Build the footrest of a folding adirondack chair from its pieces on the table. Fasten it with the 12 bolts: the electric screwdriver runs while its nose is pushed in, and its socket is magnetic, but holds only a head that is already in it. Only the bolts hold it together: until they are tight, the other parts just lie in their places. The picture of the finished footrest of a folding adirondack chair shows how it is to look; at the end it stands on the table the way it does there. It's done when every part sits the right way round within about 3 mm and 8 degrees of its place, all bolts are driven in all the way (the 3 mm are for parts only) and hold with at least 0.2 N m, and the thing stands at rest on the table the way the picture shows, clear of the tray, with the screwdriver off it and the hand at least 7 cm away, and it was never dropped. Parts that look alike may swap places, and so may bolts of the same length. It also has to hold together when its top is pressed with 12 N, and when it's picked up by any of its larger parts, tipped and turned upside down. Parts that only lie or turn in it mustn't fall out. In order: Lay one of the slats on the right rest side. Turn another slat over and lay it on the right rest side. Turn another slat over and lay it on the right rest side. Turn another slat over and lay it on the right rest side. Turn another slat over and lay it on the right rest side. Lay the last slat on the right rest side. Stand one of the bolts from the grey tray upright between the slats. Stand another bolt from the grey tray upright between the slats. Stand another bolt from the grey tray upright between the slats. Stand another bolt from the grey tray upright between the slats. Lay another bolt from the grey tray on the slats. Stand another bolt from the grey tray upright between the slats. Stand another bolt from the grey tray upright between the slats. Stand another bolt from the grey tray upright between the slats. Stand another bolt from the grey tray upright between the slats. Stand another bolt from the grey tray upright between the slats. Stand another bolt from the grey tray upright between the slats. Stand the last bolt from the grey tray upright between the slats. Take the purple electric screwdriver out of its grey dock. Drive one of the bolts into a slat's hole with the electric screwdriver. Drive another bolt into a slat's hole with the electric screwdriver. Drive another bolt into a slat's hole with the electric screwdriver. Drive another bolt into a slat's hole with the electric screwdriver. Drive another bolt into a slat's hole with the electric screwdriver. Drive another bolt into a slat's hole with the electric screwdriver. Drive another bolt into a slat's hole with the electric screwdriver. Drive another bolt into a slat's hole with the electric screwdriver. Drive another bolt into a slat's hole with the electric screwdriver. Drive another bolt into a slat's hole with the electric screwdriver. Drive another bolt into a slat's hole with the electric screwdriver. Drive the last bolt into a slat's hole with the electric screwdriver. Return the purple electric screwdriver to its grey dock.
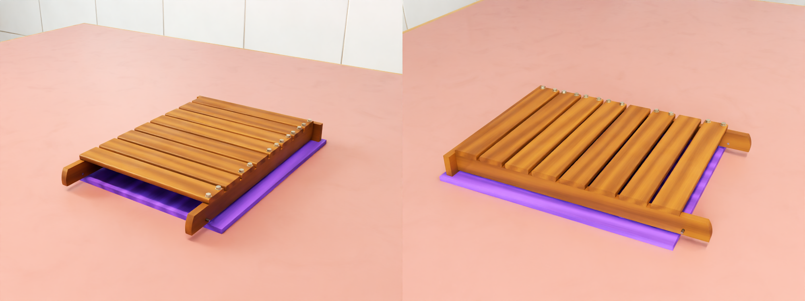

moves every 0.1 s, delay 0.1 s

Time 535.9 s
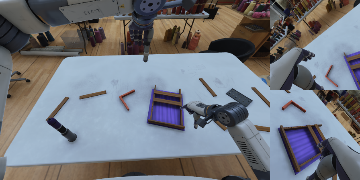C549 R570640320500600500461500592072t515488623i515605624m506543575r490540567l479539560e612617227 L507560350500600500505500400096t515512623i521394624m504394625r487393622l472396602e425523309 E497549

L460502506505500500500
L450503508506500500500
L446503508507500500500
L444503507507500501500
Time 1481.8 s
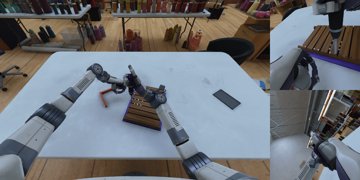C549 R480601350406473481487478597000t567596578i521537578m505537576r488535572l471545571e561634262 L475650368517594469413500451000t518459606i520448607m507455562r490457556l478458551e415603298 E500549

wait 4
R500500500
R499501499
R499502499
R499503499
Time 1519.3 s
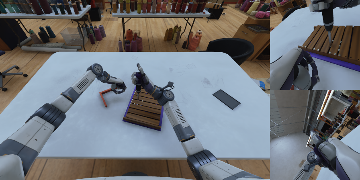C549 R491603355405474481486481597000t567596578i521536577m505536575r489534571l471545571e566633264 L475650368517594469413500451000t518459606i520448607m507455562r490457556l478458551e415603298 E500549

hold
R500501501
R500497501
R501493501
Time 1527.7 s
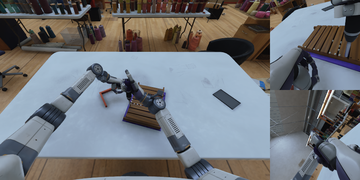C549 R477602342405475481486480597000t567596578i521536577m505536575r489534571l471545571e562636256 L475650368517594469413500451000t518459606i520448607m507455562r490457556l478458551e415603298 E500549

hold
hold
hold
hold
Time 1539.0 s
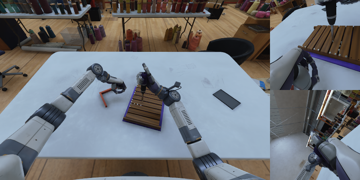C549 R498601353406473481486481597000t567595578i521536577m505535575r489534571l471545571e570633261 L475650368517594469413500451000t518459606i520448607m507455562r490457556l478458551e415603298 E500549

R500505501
R500506500
R501506500
R501506501
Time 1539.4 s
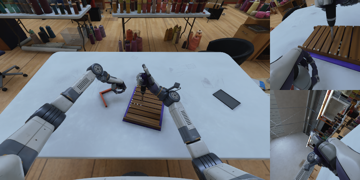C549 R498602353405474481486481597000t567595578i521536577m505535575r489534571l471545571e570633262 L475650368517594469413500451000t518459606i520448607m507455562r490457556l478458551e415603298 E500549

R501506501
R500505501500500500500
R500502500e503500499
R500498500e506499500
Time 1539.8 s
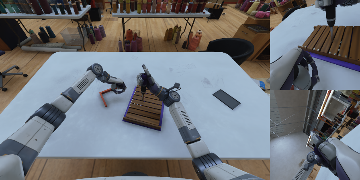C549 R498603353405475481486481597000t567595578i521536577m505535575r489533571l471545571e570633262 L475650368517594469413500451000t518459606i520448607m507455562r490457556l478458551e415603298 E500549

R500495500
R500492501
R497487498
R494484495e504498501
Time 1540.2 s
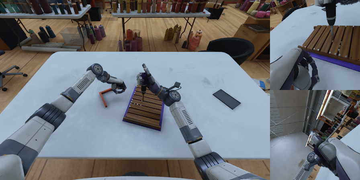C550 R498601353405474481486481597000t567595578i521536577m505535575r489533571l471545571e572633262 L475650368517594469413500451000t518459606i520448607m507455562r490457556l478458551e415603298 E500549

R488489491
R483495488
R478499486e499503494
R476499484
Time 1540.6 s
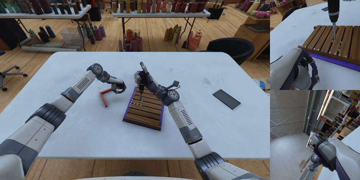C549 R493597349405474481486481597000t567595578i521536577m505535575r489533571l471545571e572633261 L475650368517594469413500451000t518459606i520448607m507455562r490457556l478458551e415603298 E500549

R476500485e497503494
R477500485
R478501486
R479501486
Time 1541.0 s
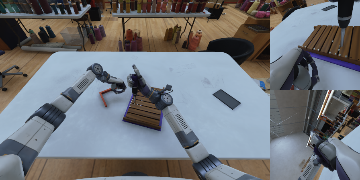C549 R484597344405474481486481597000t567595578i521536577m505535575r489533571l471545571e569634258 L475650368517594469413500451000t518459606i520448607m507455562r490457556l478458551e415603298 E500549

R483500488
R487500491
R493500495
R496499497
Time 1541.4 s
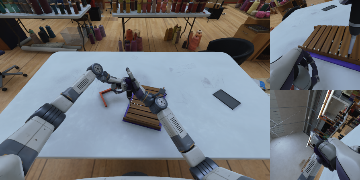C549 R478598340405474481486481597000t567595578i521536577m505535575r489533571l471545571e567635257 L475650368517594469413500451000t518459606i520448607m507455562r490457556l478458551e415603298 E500549

hold
hold
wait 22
R503500502
R510500506
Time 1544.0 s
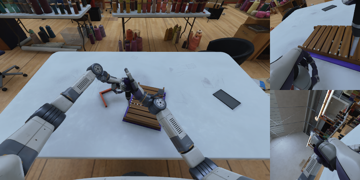C549 R477597339405474481486481597000t567595578i521536577m505535575r489533571l471545571e567635257 L475650368517594469413500451000t518459606i520448607m507455562r490457556l478458551e415603298 E500549

R518500511
R524499515e512496507
R527500517
R528500518
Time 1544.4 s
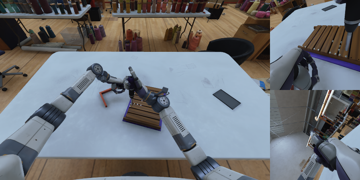C549 R483598343405474481486481597000t567595578i521536577m505535575r489533571l471545571e569634258 L475650368517594469413500451000t518459606i520448607m507455562r490457556l478458551e415603298 E500549

R527499518
R525498516e511494509
R520498513
R514499510
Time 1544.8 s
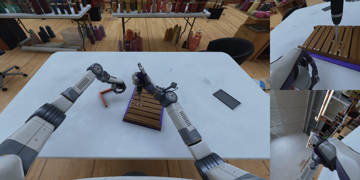C549 R493597350405474481486481597000t567595578i521536577m505535575r489533571l471545571e573633261 L475650368517594469413500451000t518459606i520448607m507455562r490457556l478458551e415603298 E500549

R509499507
R505500504
hold
R501500500
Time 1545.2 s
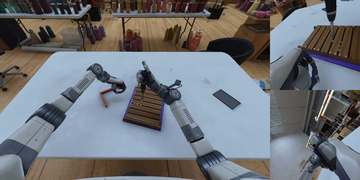C549 R498598353405474481486481597000t567595578i521536577m505535575r489533571l471545571e574632263 L475650368517594469413500451000t518459606i520448607m507455562r490457556l478458551e415603298 E500549

hold
R500499500
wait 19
R500500500
R499504500
R498508499
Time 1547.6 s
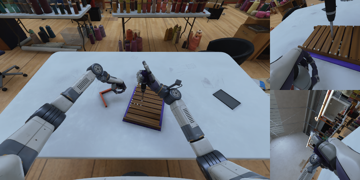C549 R498598353405474481486481597000t567595578i521536577m505535575r489533571l471545571e574632263 L475650368517594469413500451000t518459606i520448607m507455562r490457556l478458551e415603298 E500549

R498510499
R499508499
R499506499
R499505499
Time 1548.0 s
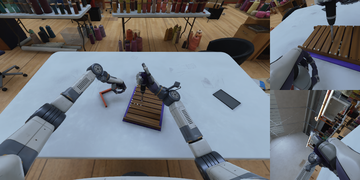C549 R498601353405474481486481597000t567595578i521536577m505535575r489533571l471545571e572633262 L475650368517594469413500451000t518459606i520448607m507455562r490457556l478458551e415603298 E500549

R500505499
R500505500
R500506500
R500506501
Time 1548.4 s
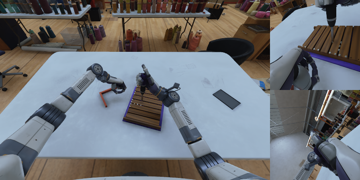C549 R497602353405474481486480597000t567595578i521536577m505535575r489533571l471545571e572633262 L475650368517594469413500451000t518459606i520448607m507455562r490457556l478458551e415603298 E500549

hold
hold
R500500501
R500497501e503500501
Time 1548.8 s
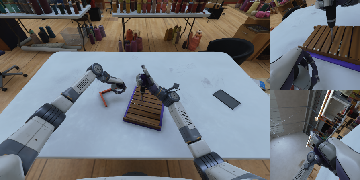C549 R497603353405474481486481597000t567595578i521536577m505535575r489533571l471545571e572633262 L475650368517594469413500451000t518459606i520448607m507455562r490457556l478458551e415603298 E500549

R500494500
R500491500
R498485498
R495483496
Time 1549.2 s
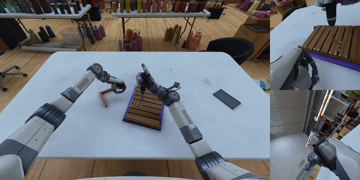C550 R497601353405474481486481597000t567595578i521536577m505535575r489533571l471545571e573632262 L475650368517594469413500451000t518459606i520448607m507455562r490457556l478458551e415603298 E500549

R489488491
R482495487
R478500485e495503492
R478500484
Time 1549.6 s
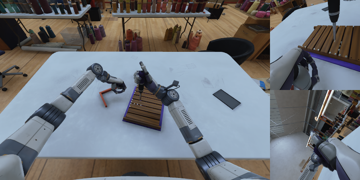C549 R492597349405474481486481597000t567595578i521536576m505535574r489533571l471545571e572633261 L475650368517594469413500451000t518459606i520448607m507455562r490457556l478458551e415603298 E500549

R478500484
R478500484
R478500484
R480500485
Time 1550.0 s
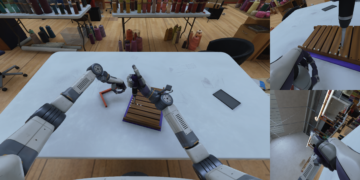C549 R485597344405474481486481597000t567595578i521536576m505535574r489533571l471545571e570634259 L475650368517594469413500451000t518459606i520448607m507455562r490457556l478458551e415603298 E500549

R484499488
R488500492e498501498
R493500495
R496500498
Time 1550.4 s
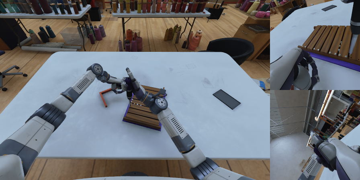C549 R478597339405474481486481597000t567595578i521536576m505535574r489533571l471545571e568635257 L475650368517594469413500451000t518459606i520448607m507455562r490457556l478458551e415603298 E500549

hold
hold
hold
hold
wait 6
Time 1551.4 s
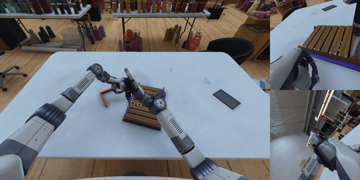C549 R477597339405474481486481597000t567595578i521536576m505535574r489533571l471545571e567635256 L475650368517594469413500451000t518459606i520448607m507455562r490457556l478458551e415603298 E500549

hold
hold
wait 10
R500501499
R500503499
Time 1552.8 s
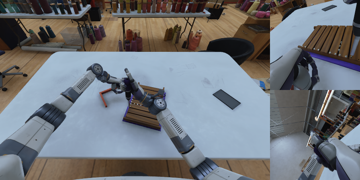C549 R477597339405474481486481597000t567595578i521536576m505535574r489533571l471545571e567635256 L475650368517594469413500451000t518459606i520448607m507455562r490457556l478458551e415603298 E500549

R500504499
R500503500
R500502500
R500502500
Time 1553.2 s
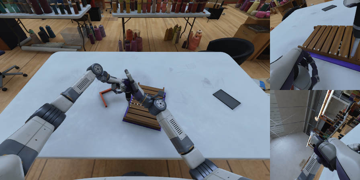C549 R477599338405474481486481597000t567595578i521536576m505535574r489533571l471545571e566636255 L475650368517594469413500451000t518459606i520448607m507455562r490457556l478458551e415603298 E500549

R501502500
R501502500
R500502499
R500503499
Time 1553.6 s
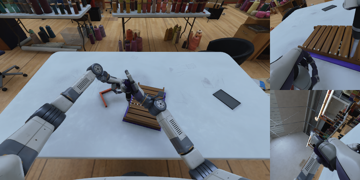C549 R477600338405474481486481597000t567595578i521536576m505535574r489533571l471545571e566636255 L475650368517594469413500451000t518459606i520448607m507455562r490457556l478458551e415603298 E500549

R500503500
R499503500
R499503500
R500503500
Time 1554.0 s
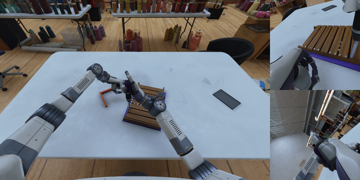C549 R477601338405473481486481597000t567595578i521536576m505535574r489533571l471545571e565636254 L475650368517594469413500451000t518459606i520448607m507455562r490457556l478458551e415603298 E500549

R500499500
hold
hold
hold
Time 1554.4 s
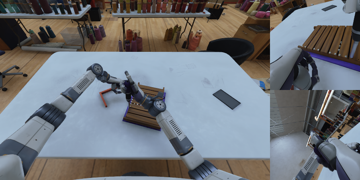C549 R477601338405474481486481597000t567595578i521536576m505535574r489533571l471545571e566636255 L475650368517594469413500451000t518459606i520448607m507455562r490457556l478458551e415603298 E500549

hold
hold
hold
hold
hold
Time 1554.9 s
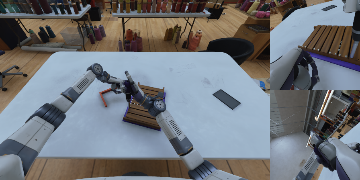C549 R477601338405474481486481597000t567595578i521536576m505535574r489533571l471545571e565636254 L475650368517594469413500451000t518459606i520448607m507455562r490457556l478458551e415603298 E500549

hold
R500500500
R499502499
R499503499
R499504499
R499505500
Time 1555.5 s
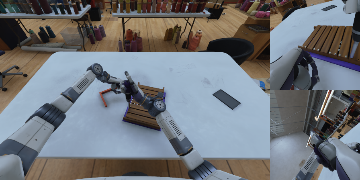C549 R477601338405474481486481597000t567595578i521536576m505535574r489533571l471545571e565636255 L475650368517594469413500451000t518459606i520448607m507455562r490457556l478458551e415603298 E500549

R499505500
R499505500
hold
R500504500
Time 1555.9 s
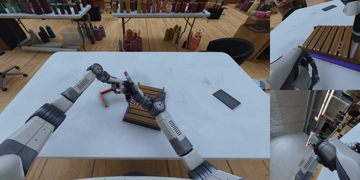C549 R476602338405475481486480597000t567595578i521536576m505535574r489533571l471545571e565636255 L475650368517594469413500451000t518459606i520448607m507455562r490457556l478458551e415603298 E500549

R500504500
hold
hold
R501504501
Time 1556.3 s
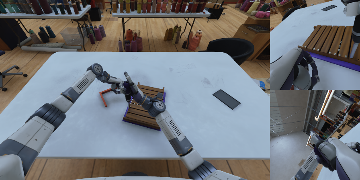C549 R476602338405475481486480597000t567595578i521536576m505535574r489533571l471545571e565636254 L475650368517594469413500451000t518459606i520448607m507455562r490457556l478458551e415603298 E500549

hold
hold
hold
hold
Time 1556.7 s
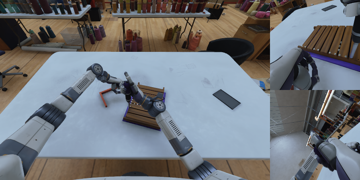C549 R477602338405475481486480597000t567595578i521536576m505535574r489533571l471545571e565636254 L475650368517594469413500451000t518459606i520448607m507455562r490457556l478458551e415603298 E500549

R500504500
hold
R500504500
R500504500
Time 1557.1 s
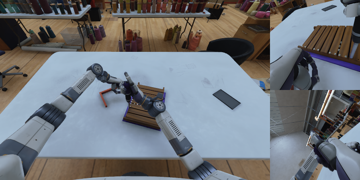C549 R476602338405475481486480597000t567595578i521536576m505535574r489533571l471545571e565636254 L475650368517594469413500451000t518459606i520448607m507455562r490457556l478458551e415603298 E500549

hold
R500504500
hold
hold
